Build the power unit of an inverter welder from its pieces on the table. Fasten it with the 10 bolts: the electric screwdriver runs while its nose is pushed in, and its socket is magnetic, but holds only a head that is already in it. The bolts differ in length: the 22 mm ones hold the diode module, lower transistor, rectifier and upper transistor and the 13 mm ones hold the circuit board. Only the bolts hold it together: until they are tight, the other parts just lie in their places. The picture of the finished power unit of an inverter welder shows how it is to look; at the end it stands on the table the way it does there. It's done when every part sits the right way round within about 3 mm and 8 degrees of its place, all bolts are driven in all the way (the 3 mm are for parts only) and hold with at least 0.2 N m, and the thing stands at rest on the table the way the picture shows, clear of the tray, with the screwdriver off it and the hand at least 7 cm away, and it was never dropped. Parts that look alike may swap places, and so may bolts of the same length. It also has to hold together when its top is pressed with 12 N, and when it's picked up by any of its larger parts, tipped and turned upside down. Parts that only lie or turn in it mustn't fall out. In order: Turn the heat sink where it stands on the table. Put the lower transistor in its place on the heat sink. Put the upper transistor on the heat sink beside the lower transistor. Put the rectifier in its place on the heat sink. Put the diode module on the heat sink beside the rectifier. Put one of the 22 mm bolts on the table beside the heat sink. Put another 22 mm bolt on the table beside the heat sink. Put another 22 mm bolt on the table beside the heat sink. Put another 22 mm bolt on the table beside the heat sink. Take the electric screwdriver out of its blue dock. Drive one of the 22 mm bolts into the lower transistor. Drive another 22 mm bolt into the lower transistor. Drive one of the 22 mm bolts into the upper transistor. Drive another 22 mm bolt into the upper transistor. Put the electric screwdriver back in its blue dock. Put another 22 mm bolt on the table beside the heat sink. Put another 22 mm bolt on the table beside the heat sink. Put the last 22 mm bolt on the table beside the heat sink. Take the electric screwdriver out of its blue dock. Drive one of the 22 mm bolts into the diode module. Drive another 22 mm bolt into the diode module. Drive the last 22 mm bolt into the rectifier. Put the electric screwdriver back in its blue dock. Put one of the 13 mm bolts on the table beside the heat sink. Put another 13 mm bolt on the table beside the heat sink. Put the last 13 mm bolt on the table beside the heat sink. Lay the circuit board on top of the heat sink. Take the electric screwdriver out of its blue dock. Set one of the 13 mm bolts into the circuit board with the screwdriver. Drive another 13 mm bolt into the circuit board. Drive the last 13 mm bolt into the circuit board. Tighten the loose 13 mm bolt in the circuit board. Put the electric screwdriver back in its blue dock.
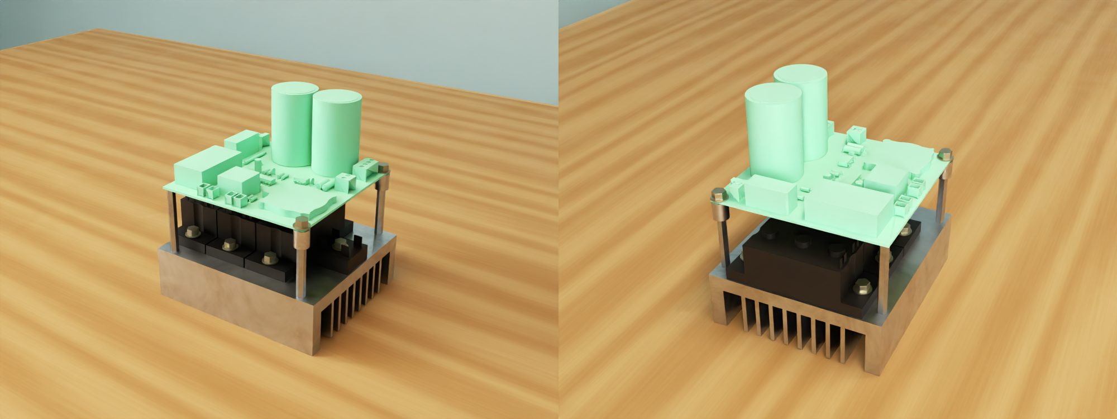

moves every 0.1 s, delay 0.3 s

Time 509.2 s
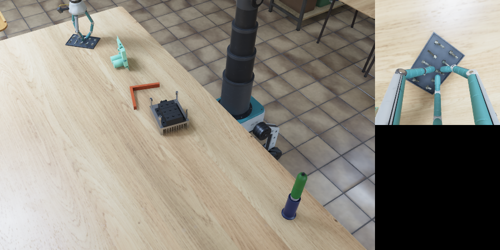C547 R372787666504600499516500599016t500486700i512508699m488507699e456685695

hold
Ri501499501
Rt500499501
Rt500501501i499499501m501499501
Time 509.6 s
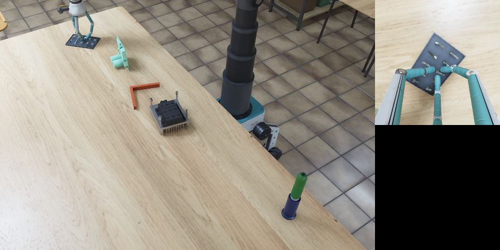C547 R372787666504600499516500599015t500486699i512508699m488507699e456685695

R503500500t500503499i496497499m505497499
Rt500505498i494496498m507496498
Rt500505498i494496498
hold
Ri497498499
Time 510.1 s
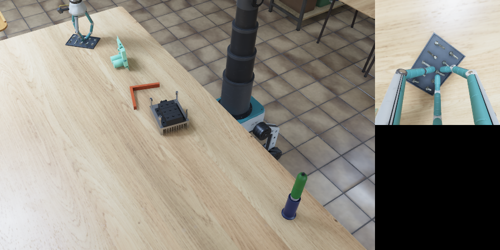C547 R372787666504600499516500599013t500487699i511507699m489506699e456685695

hold
hold
hold
R503500500
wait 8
Rm502498499
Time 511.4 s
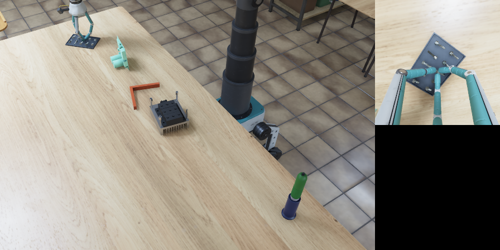C547 R372787666504600499516500599006t500489698i508505698m492505698e456685695

hold
hold
hold
hold
hold
hold
hold
hold
hold
hold
hold
hold
Rm502497499
hold
hold
hold
hold
hold
hold
hold
Rm503498499
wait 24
R503498501
R503495501
R503490501
R503483499e497493509
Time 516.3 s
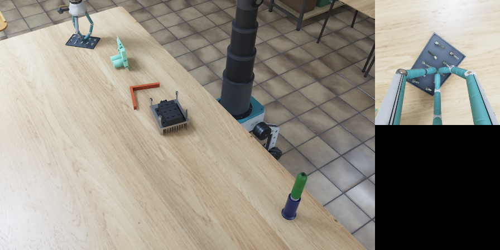C547 R372787666504600499516500599006t500489698i508505698m492504698e456685695

R506474496500499500500
R511468492500496501500
R517463487500493501500i498497499
R524461481500490501500
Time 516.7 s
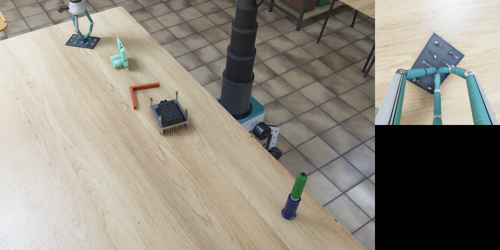C547 R372785666504600499516500599006t500489698i508505698m492504698e456685697

R532461474500487501500t500503500
R537462468499485501500i497498499
R541463465499483501500
R543465463499482501500m502498499e502493514
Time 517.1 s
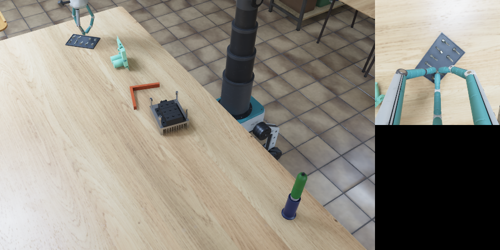C547 R376774662502600500509500600006t500489698i508504698m492504698e457682707

R545467463500481501500
R547472462500481501500t500503499
R547476461500481501500
R548481460500480502500
